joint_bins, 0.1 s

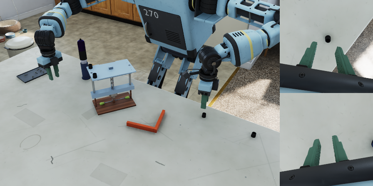R joints 98 35 -88 68 81 -79 -62, 600 -280 62, 0 0 -100, -100 -8 0, 27. L joints 109 87 -110 127 74 -73 -29, 327 420 82, -2 4 -100, -94 -33 1, 41. Torso joints 436. Base. Camera 1160 797 762, -61 -54 -58, -66 75 -1

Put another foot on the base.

128 128 128 128 128 128 128 62 127 129 127 126 129 130 120 96 128 128 128 128
